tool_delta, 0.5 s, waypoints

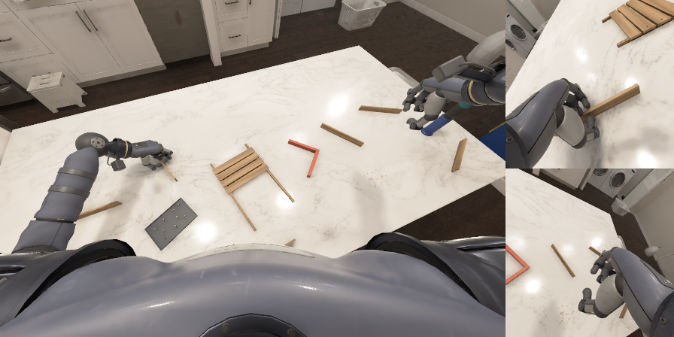R 392 321 315, 0 100 0, 19 0 98, 17, tips 17 25 107, 17 69 108, 7 44 74, -10 40 66, -22 39 59. L -355 590 329, 10 99 -10, -71 0 -70, 7, tips 18 -31 106, 18 -63 107, 6 -43 73, -10 -40 65, -22 -39 59. Base. Camera 596, 0 89 47, 100 0 0

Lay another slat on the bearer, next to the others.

R500500500t500499500i500500500m500500499r500500500l500500500 L501492501500502500494t500497499i500503499m500500496r500500496l501499496 B500500500
